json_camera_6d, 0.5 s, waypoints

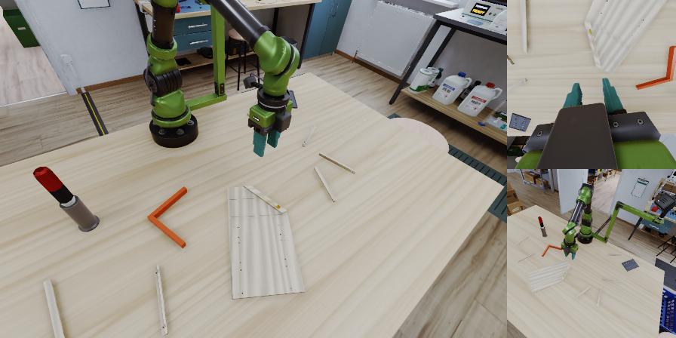R 31 -59 588, -7 66 75, -70 50 -51, 41. Camera 584, 8 -66 -74
{"arm": {"position": [0.031, -0.059, 0.588], "rotation": [0.711, 0.560, -0.424, -0.699, 0.500, -0.512], "gripper": 0.041}}

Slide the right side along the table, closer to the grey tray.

{"arm": {"position": [0.022, 0.036, 0.668], "rotation": [0.781, 0.503, -0.369, -0.619, 0.553, -0.557], "gripper": 0.041}}
